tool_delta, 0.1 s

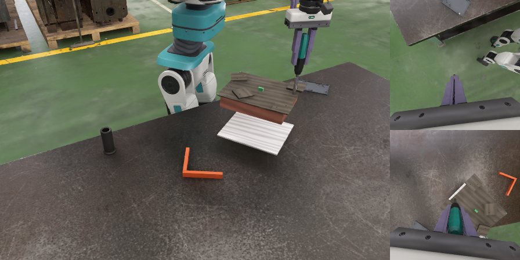R 347 489 1055, 0 100 1, -99 0 -12, 27. L 506 540 1799, 0 100 1, -96 0 -28, 2. Base. Camera 802, 0 59 81, 100 0 0

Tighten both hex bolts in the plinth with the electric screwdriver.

R501501502500500502473 L500500500500500500498 B500500500
